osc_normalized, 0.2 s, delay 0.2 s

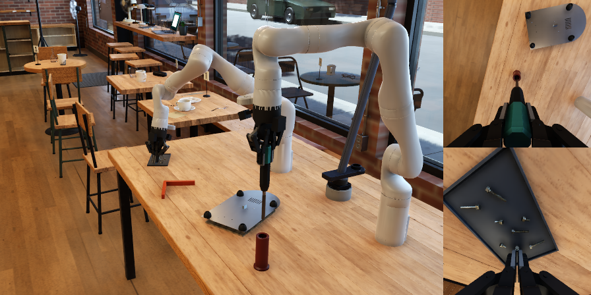R 547 -646 790, 23 15 -96, -56 83 0, 2. L 523 271 1123, -1 0 -100, -96 -30 1, 27. Camera 1146 1254 1576, -42 -84 -35, -90 44 0

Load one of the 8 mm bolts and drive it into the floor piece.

[-0.001, 0.004, 0.110, -0.001, -0.006, 0.085, 0.99, -0.051, -0.197, 0.010, 0.002, -0.004, -0.146, 0.59]
